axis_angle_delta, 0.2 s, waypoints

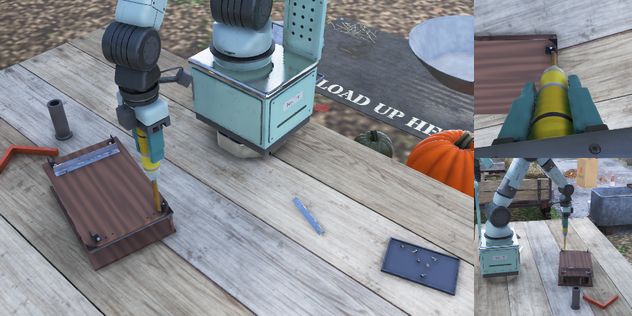R 400 84 250, -1 0 -100, 9 100 0, 35. Camera 835 708 871, -56 -51 -66, -67 75 -1

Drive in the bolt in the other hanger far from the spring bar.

position: 0.7 0.2 0.1; rotation: 0.71 -0.65 -0.26 0.1; gripper: 0.0
